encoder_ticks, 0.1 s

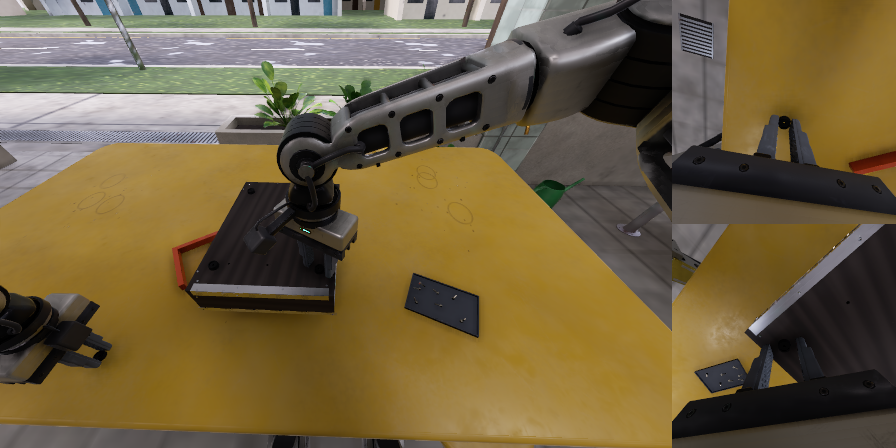R joints 110 8 -108 105 -73 71 -60, 346 29 157, -1 0 -100, 50 87 0, 34. L joints 70 105 -100 126 -104 64 -66, 238 427 35, 1 0 -100, 100 0 1, 16. Torso joints 365. Base. Head 0 45. Camera 121 0 480, 71 0 -71, 0 -100 0
3301,2141,815,3242,1212,2852,1371,34,2848,3242,911,3487,860,2773,1302,16,365,0,0,2048,2048,2561

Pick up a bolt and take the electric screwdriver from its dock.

3322,2168,828,3260,1230,2868,1383,56,2874,3269,988,3522,919,2861,1293,13,365,0,0,2048,2050,2561
